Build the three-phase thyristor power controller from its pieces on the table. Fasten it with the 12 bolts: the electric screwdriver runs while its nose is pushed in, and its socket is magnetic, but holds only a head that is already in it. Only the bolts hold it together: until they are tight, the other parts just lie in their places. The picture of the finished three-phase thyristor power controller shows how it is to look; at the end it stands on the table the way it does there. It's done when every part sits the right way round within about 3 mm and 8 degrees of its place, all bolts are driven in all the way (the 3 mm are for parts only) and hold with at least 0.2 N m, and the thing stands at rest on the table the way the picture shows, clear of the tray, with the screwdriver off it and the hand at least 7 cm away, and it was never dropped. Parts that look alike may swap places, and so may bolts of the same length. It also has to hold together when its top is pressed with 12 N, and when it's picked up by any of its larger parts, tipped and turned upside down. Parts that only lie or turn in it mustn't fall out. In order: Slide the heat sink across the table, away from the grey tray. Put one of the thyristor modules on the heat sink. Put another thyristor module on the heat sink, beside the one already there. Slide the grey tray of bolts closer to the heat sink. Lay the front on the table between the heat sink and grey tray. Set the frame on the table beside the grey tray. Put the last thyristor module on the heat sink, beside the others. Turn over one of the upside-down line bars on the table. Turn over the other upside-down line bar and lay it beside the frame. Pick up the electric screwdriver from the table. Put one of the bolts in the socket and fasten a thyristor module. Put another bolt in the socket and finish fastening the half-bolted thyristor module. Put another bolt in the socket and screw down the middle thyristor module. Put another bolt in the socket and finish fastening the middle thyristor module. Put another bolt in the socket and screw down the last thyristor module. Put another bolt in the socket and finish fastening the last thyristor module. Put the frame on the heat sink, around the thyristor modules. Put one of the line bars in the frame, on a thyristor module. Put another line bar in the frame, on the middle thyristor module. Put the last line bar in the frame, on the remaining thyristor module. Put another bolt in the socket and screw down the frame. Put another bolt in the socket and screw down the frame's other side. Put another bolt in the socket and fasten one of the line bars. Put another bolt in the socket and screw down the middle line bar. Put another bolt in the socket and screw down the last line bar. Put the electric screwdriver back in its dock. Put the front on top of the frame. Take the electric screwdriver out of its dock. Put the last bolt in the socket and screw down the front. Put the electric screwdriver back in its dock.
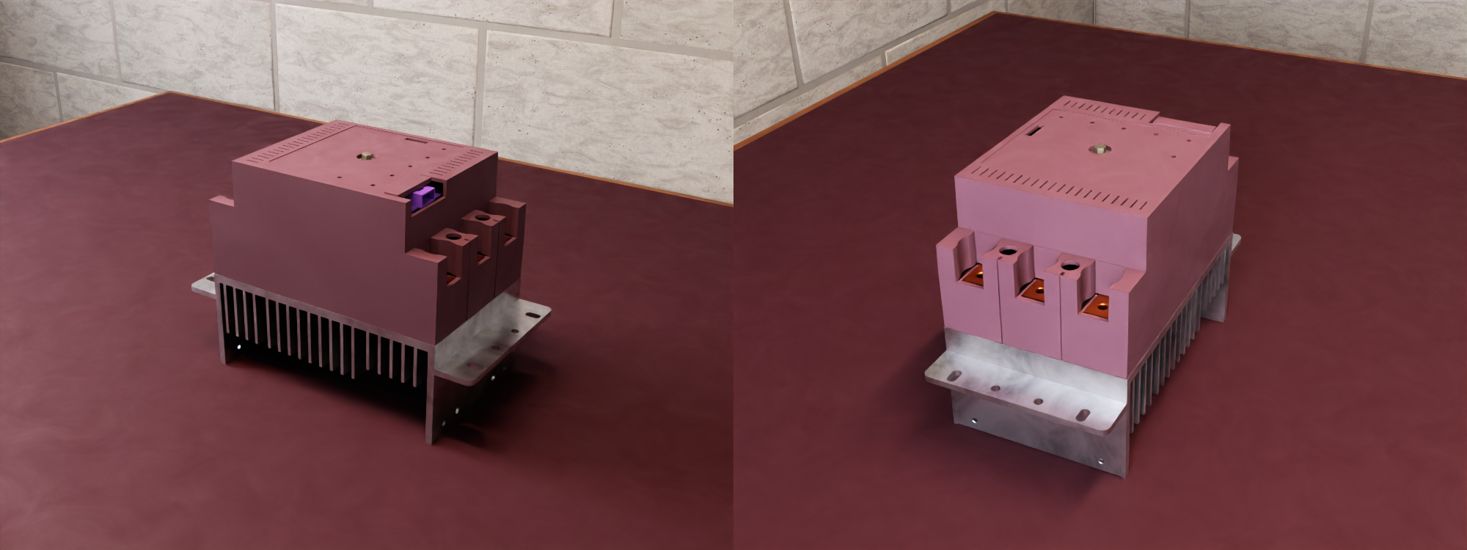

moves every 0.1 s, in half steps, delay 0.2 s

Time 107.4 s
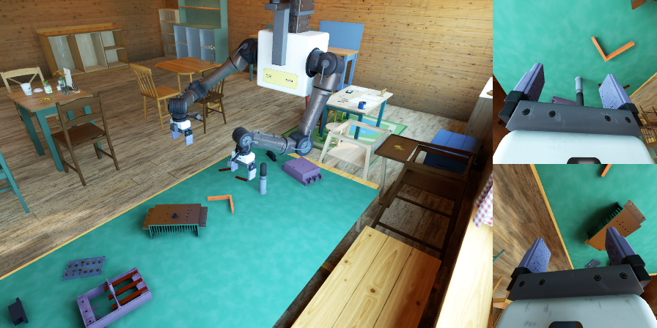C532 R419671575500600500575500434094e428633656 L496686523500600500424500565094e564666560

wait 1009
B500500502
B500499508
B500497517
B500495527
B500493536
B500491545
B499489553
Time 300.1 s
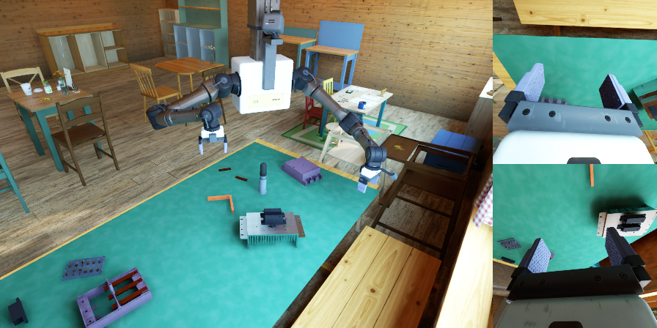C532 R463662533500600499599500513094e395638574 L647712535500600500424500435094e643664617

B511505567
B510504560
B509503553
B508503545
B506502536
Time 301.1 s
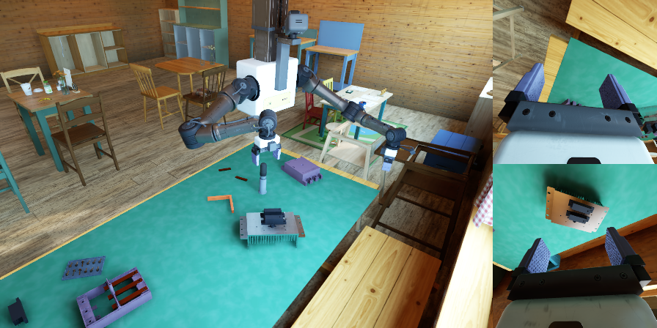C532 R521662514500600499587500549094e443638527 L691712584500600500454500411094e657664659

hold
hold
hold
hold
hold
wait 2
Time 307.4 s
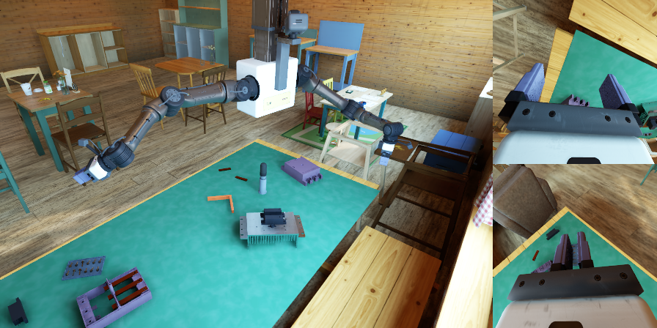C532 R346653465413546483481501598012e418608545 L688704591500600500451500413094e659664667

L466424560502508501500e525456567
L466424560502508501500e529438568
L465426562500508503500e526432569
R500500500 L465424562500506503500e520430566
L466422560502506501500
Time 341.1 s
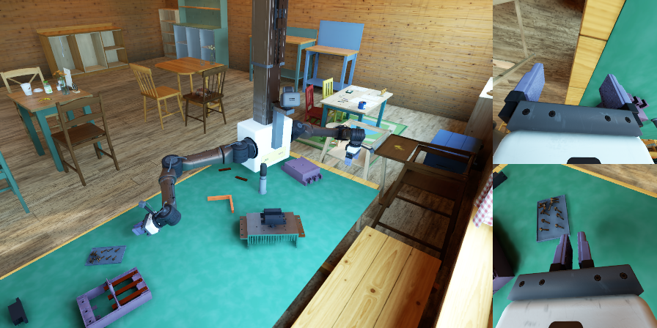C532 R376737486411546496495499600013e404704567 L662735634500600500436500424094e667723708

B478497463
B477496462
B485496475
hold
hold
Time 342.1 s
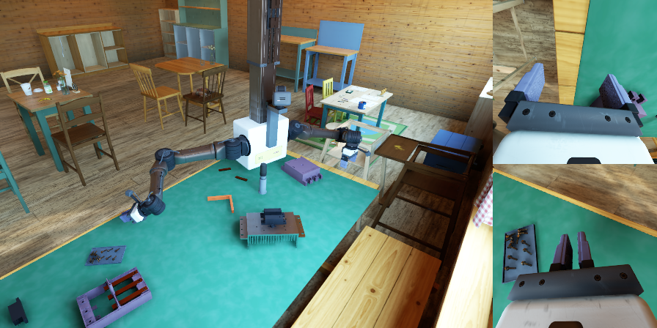C532 R354738507411546505505500600013e389704586 L654735626501600500428500430094e665723700

hold
hold
hold
hold
hold
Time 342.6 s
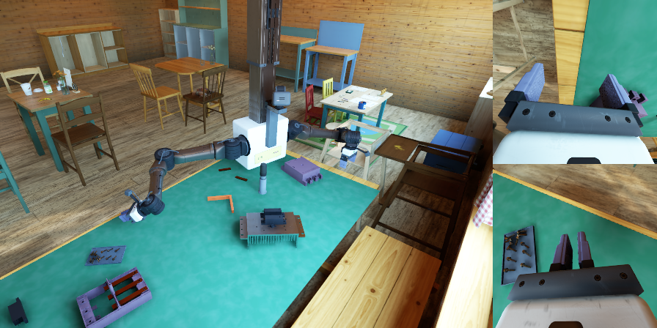C532 R353738507411546505505499600013e389704586 L654735626500600500428500430094e665723700

hold
R500502497501500498500
R498514483504500485500
R497526463510502469500
R501532439512500451500
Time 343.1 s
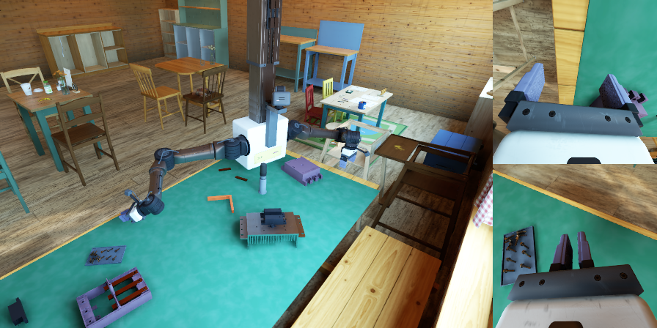C532 R353738507411546505505499600013e389704586 L654735626500600500428500430094e665723700

R508530421510496438500
R520514413501490433500
R527496414494486435500
R527484426488484446500
R522478445486486460500
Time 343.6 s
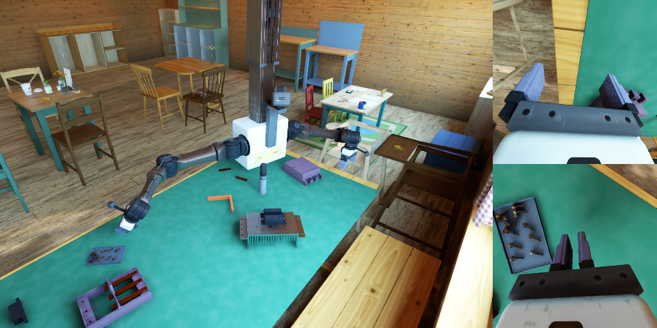C532 R354744494435576509502490599013e397705568 L653735626500600500428500430094e665723700

R513484472489492478500
hold
hold
hold
hold
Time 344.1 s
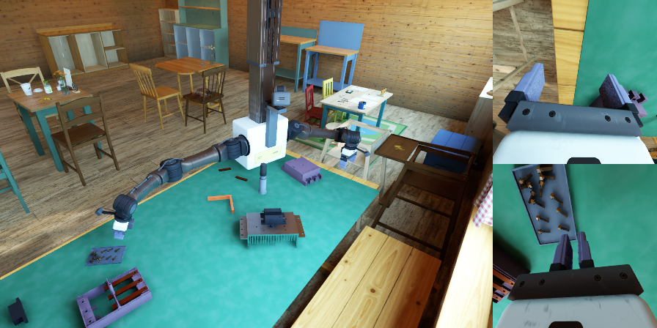C532 R359741480467594497489500599013e405703557 L653735626500600500428500431094e665723700

hold
hold
R500500500
hold
hold
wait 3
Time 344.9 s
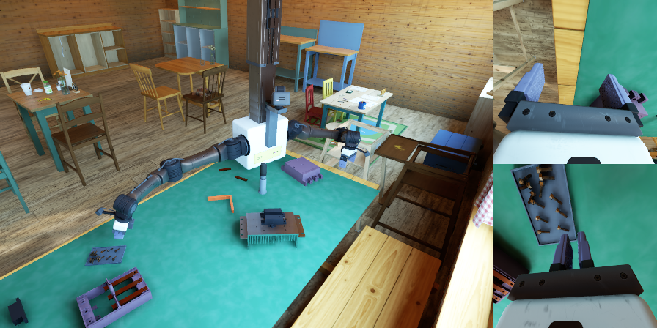C532 R359741480466594496489500599013e405703557 L653735626500600500428500430094e665723700

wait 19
R498506499
R497520497
R494534498501502498500
R493548496
R491550495
R491538498
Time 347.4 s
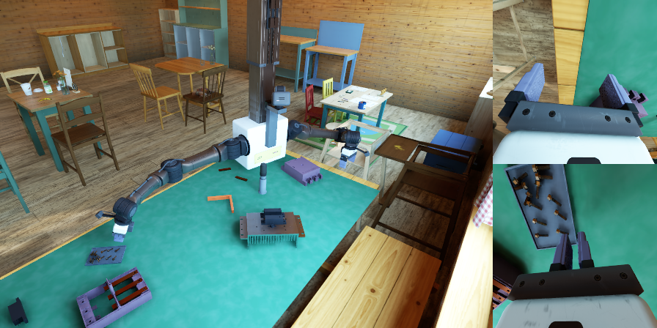C532 R358745480466594497490499599013e405703556 L653735626500600500428500430094e665723700

R494526498
R496522499
R497518500
hold
R499510502500500500488
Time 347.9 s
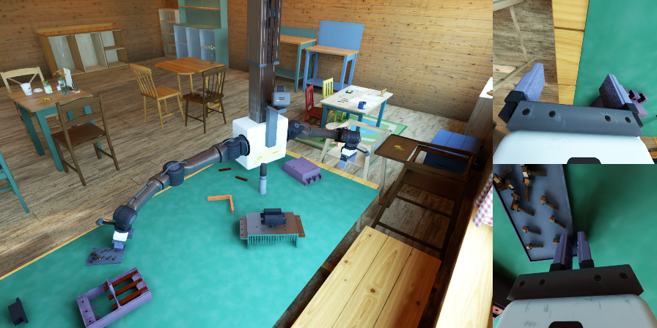C532 R357754479467594497490499600012e408705553 L653735626500600500428500430094e665723700

hold
hold
hold
hold
hold
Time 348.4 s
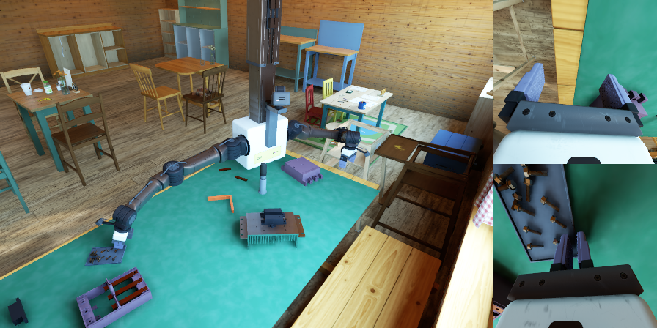C532 R356754478467594496490500599009e408705553 L653736626500600500428500430094e665723700

R502510501
hold
hold
hold
hold
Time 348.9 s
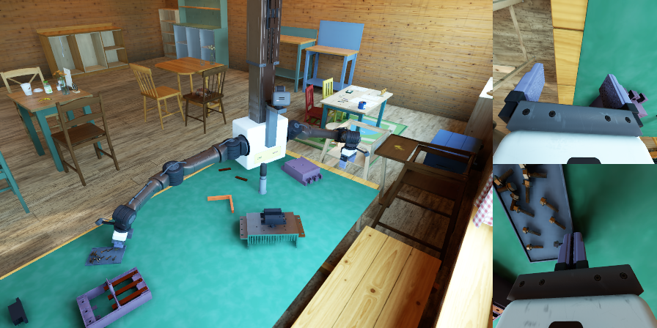C532 R356754479467594497490500600003e408705553 L653736626500600500428500430094e665723700

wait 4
R506510502
R512508507
R520506514
R526504519
R529502521
R532500524
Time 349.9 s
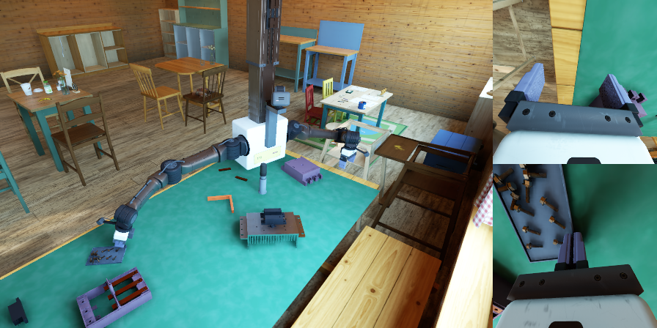C532 R357754480466594496490500600003e405705556 L653736626500600500428500431094e665723700

R535500527
R538500529e473504542
R538500529
R543500533
R547500537
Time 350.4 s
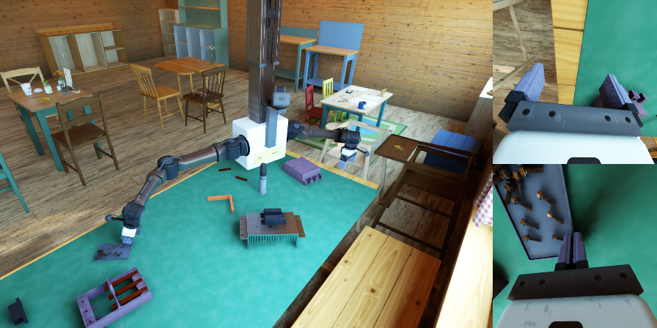C532 R363754484466594496490500600003e399705566 L653735626500600500428500430094e665723700

R551500539e477506543
R552500541 Le499494504
R552500543e481506542
R552502543 Le499492504
R551504545e485512537
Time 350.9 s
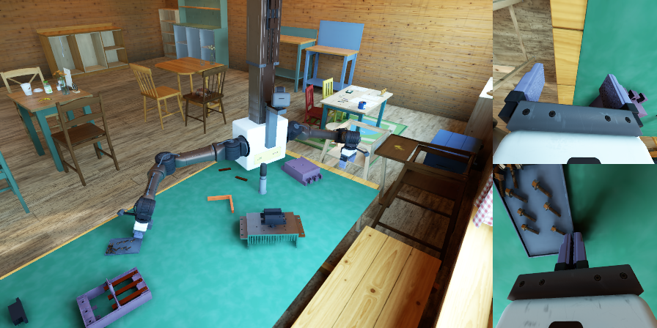C532 R375753494465594496490500600000e393705576 L653735626500600500428500430094e666724699

R546498538 Le499492504
R488498490500500500500 L498502499
L498496499
hold
hold
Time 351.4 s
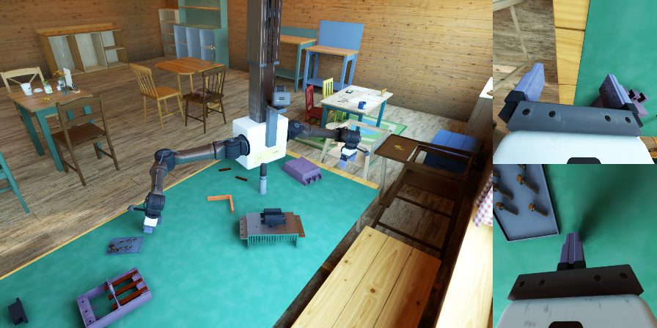C532 R383754500466594497490500599000e390704583 L654735627500600500428500431094e665723700

hold
hold
R498500499500500500514
R500498497500500500513
hold
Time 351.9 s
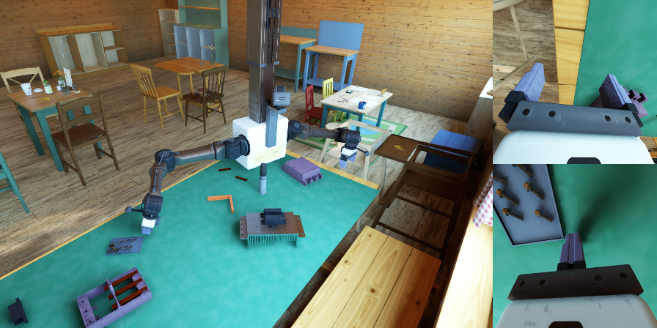C532 R381754499466594497490500599000e391704581 L653735626500600500428500430094e665723700

L502500501
hold
hold
hold
hold
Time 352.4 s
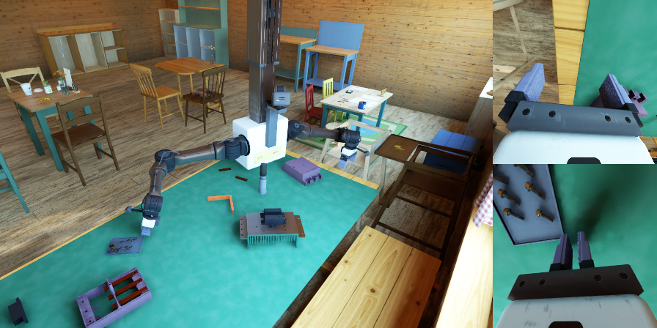C532 R381754498466594497490500599013e391704581 L653735626500600500428500431094e665723700

R502490501
R505468504
R509446502
R511434499
R511434499
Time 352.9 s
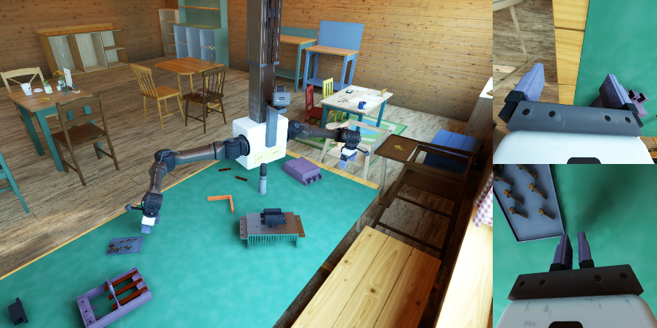C532 R381749499466594497490500599013e391704582 L654735626500600500428500430094e665723700

R508444499e502502494
R504462501
hold
R500496500
hold
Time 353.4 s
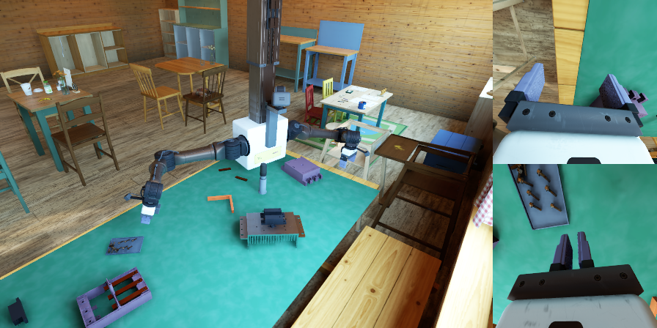C532 R384735499467594497490500599013e391703581 L653735626500600500428500430094e665723700

hold
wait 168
R500498500 L500498500
R500490500e500490500 L500488500e500488500
R500474500e500474500 L500474500e500472500
R500460500e500458500 L500458500e500458500
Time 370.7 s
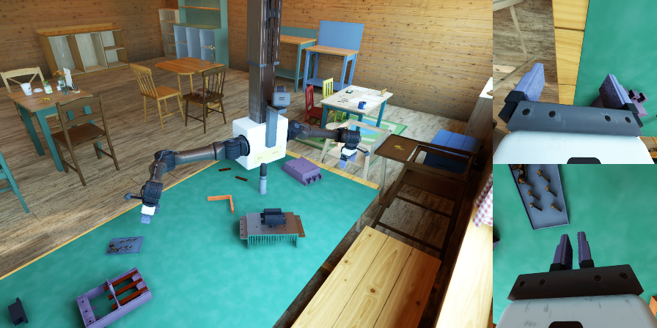C532 R384735499466594497490500599013e391703581 L653735626500600500428500431094e665723700

R500448500e500446500 L500448500e500446500
R500440500e500438500 L500440500e500438500
R500436500e500434500 L500436500e499434502
R500434500e500434500 L500436500e497434500
R500440500e500438500 L500440500e497438500
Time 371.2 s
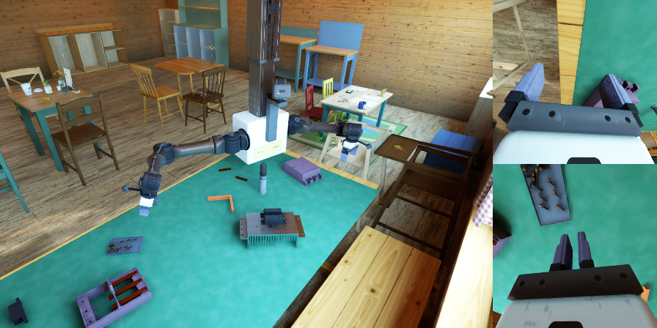C532 R384724499466594497490500599013e391692581 L653724626500600500428500431094e666712699

R500448500e499446502 L500448500e494446501
R500460500e499458502 L500460500e494458501
R500474500 L500474500e494474501
Re500490500
Le496498499
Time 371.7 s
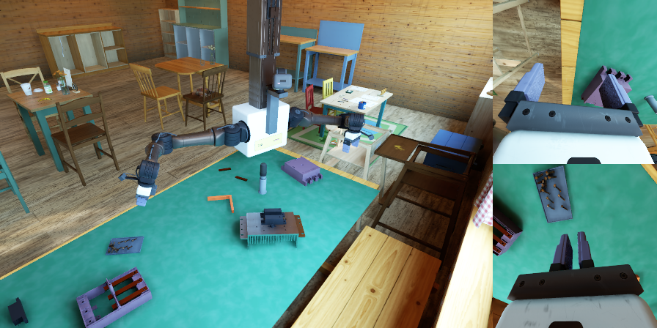C532 R384708499467594497490500599013e391677581 L653708626500600500428500430094e666697700

Re500510500
Le497492503
Re501512498
Le499492502
Re500512500
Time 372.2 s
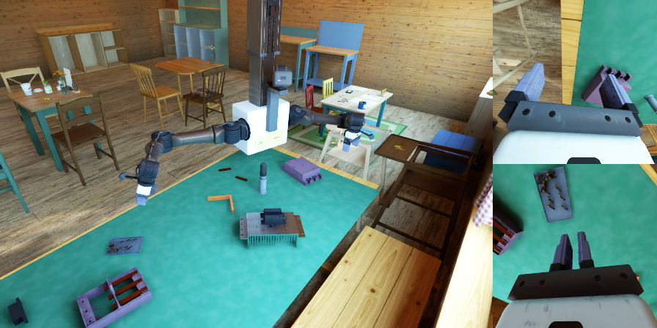C532 R384707499466594497490500599013e391675581 L653707626500600500428500430094e666697699

Le499488504
Re501512498
Le503494500
R499502494498510499500
R500502484494522495500
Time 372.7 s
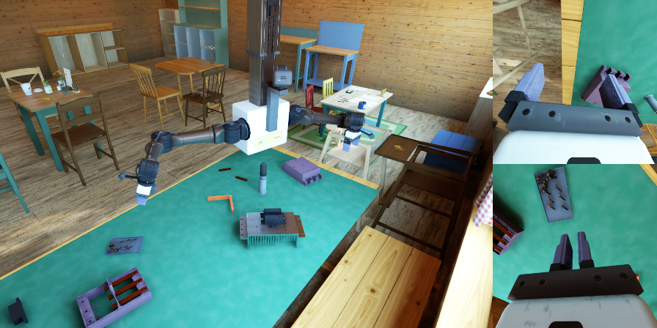C532 R384708499466594497490500599013e391675581 L654707626501600500428500430094e666696699

R503512471491538490500
R505518463487550487500
R506526461489558485500
R509532464489560485500
R510540466489558485500
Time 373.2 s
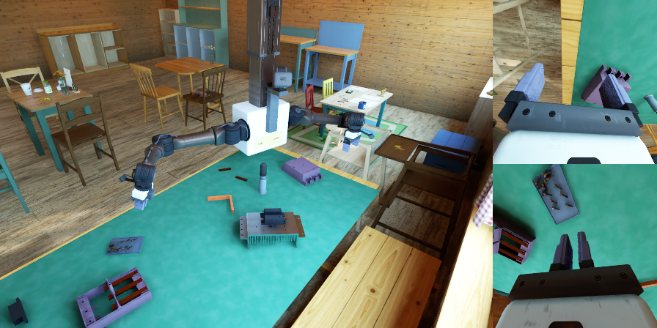C532 R384711492473596499521506598013e394677575 L653708626500600500428500430094e666696699

R508546468490560487500 L500500500
R505550473492560485500
R502552476493560486500
R498554480492560488500
R494556485493560489500
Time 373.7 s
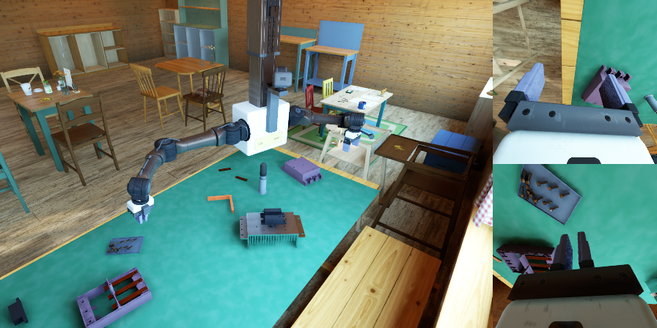C532 R386721485486599502565508575013e399678565 L653708626500600500428500430094e666696699

R486556491493560489500
R483558496495560491500
R482550500496552492500
R483538502496542492500
R487522503498526496500
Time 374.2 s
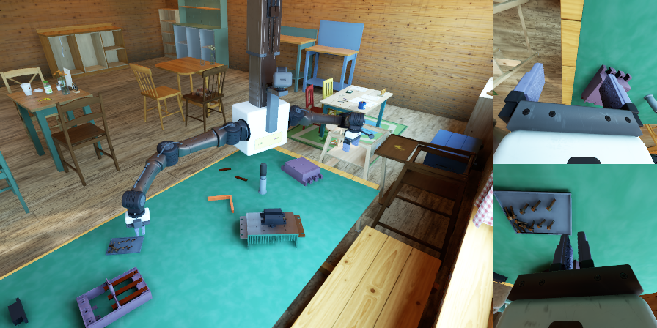C532 R383736481497600501596503529013e403680560 L653708626500600500428500430094e666696699

R494508501498510499500
R500500500
hold
hold
hold
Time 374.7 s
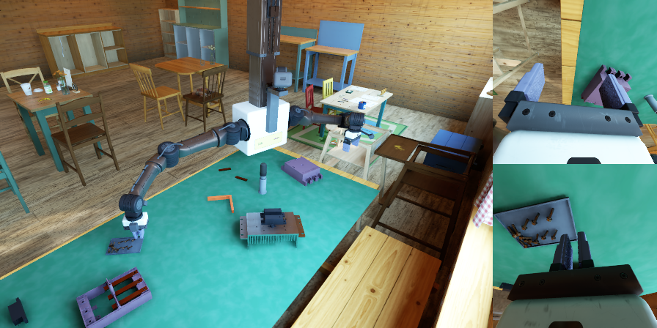C532 R381741481500600500600500509013e404681559 L653708626500600500428500430094e666696699

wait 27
R500506500
R498520499
R500536497
R498548499500498500500
R500550500
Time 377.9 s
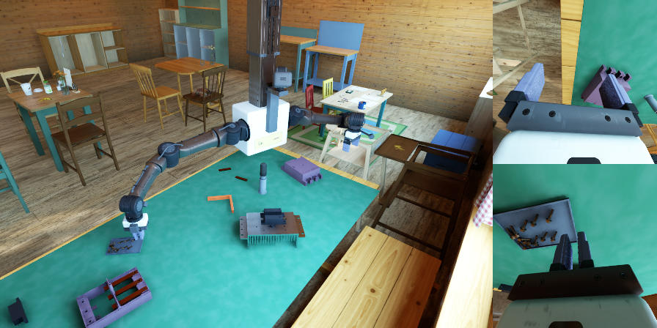C532 R381744481500600500600500509013e404681558 L653708626500600500428500430094e666696699

R500538500
R497526500
R497520500
R500518500
hold
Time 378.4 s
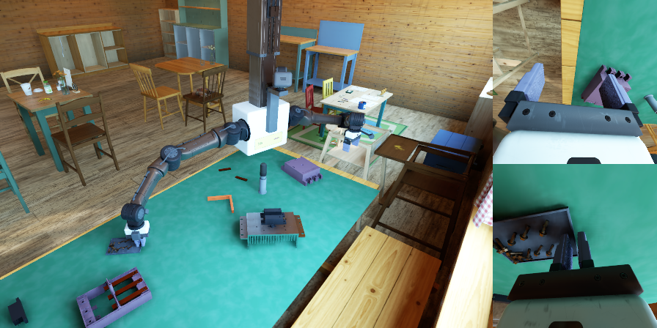C532 R380754481500600500599500510013e406684555 L653708626500600500428500430094e666696699

hold
R500500500500500500487
hold
hold
hold
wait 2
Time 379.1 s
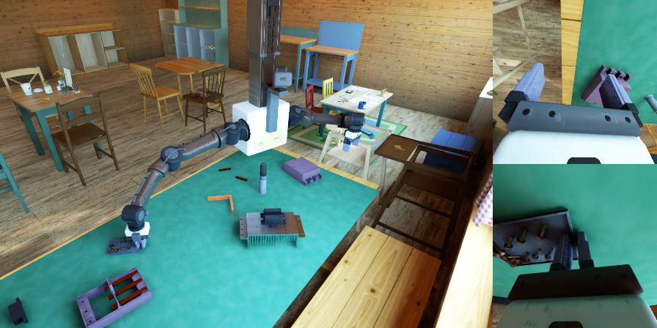C532 R380756481500600500599500510011e407685555 L653708626500600500428500430094e666696699

hold
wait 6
R503500503
R506502508
R509502510
R511504515
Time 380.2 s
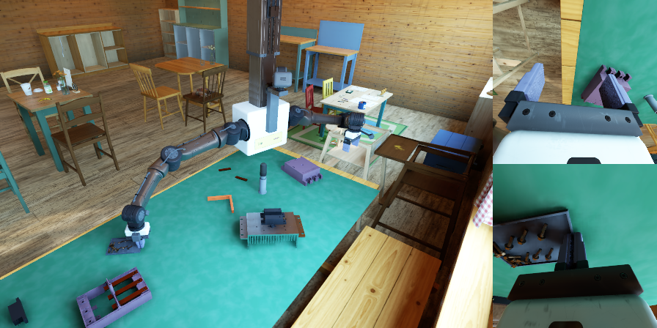C532 R380756481500600500600500510003e407685555 L653708626500600500428500430094e666696699

R514504517
R516504521
R518504522
R518504525
R520506527
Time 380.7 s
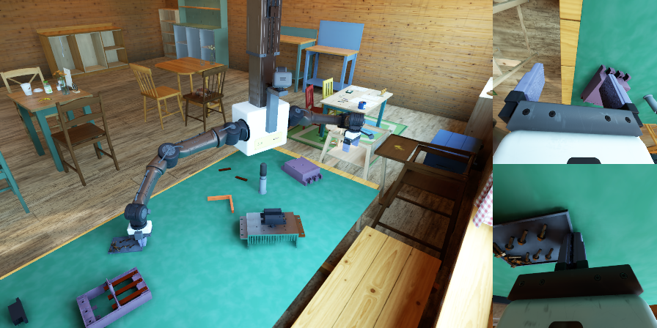C532 R382756483500600499599500512003e404683559 L653708626500600500428500430094e666696699

R518506528
R520506529
R522504533e481494529
R523504535
R523504535
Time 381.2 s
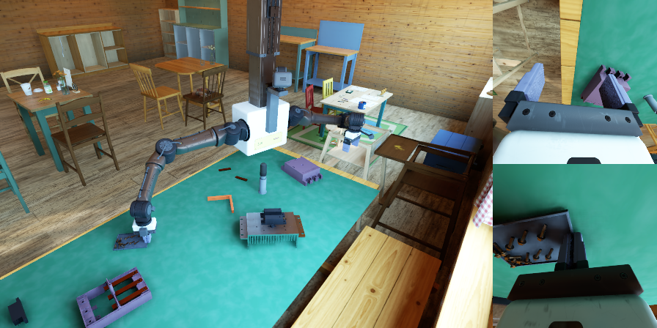C532 R386756489500600499599500511003e399680565 L653708626500600500428500430094e666696699

R523504535
R528504539e483492530
R528504541
R530504543
R530502543
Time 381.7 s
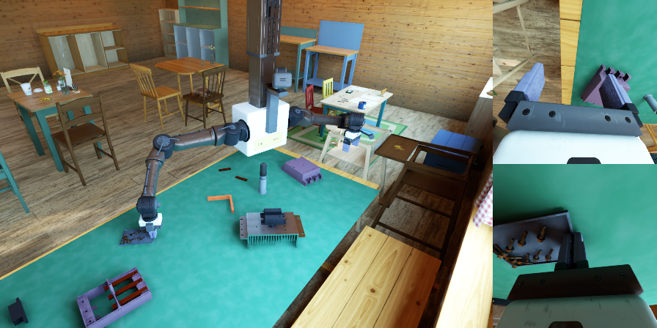C532 R391756497500600499599500511003e395677572 L653708626500600500428500430094e666697699

R533502545
R533502548
R534504549
R533504548
R533504551e489492532
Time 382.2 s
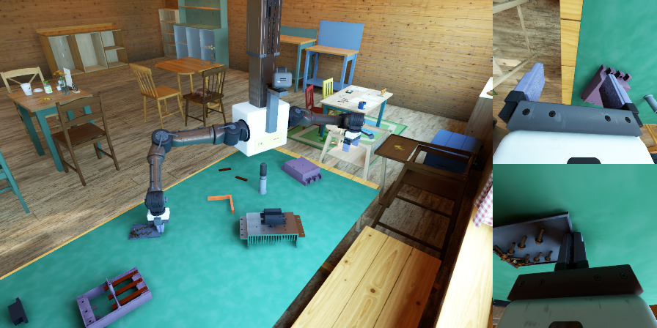C532 R398756507500600499599501511003e392674580 L653708626500600500428500430094e666697699

R533504551
R534504549
R536504551
R536504548
R534502549
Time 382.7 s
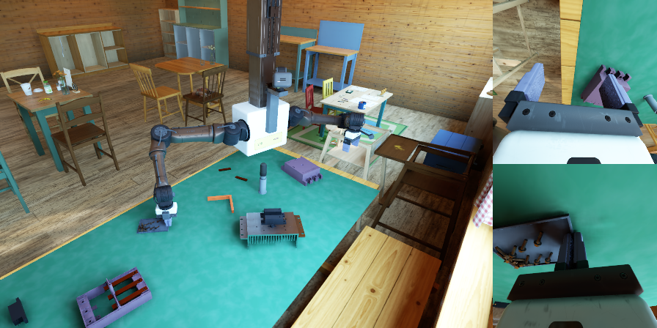C532 R404756516499600499599501512003e389671587 L653708626500600500428500430094e666696699

R534504549
R532504550e493494528
R533500548
R533500548
R531500544
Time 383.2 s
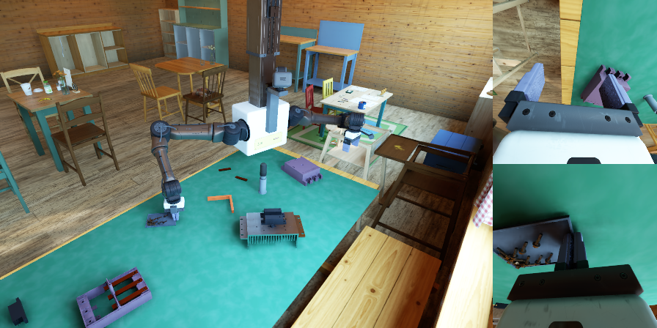C532 R411756526499600498599501512003e388668594 L653708626500600500428500430094e666696699

R531500541
R529500540
R528500539
R526502537
R525502536
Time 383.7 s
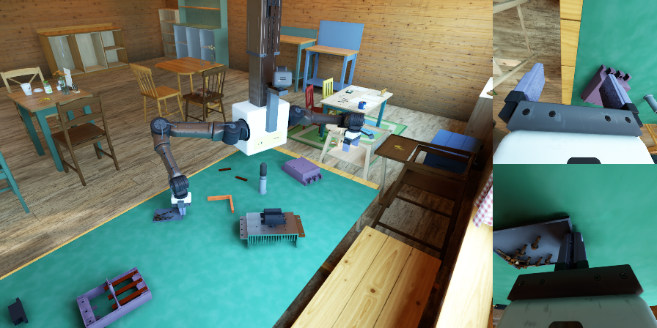C532 R418756537499600499599501512003e387666599 L653708626500600500428500430094e666696700

R525502536e498500514
R523502535
R524500533
R521500531
R520500527
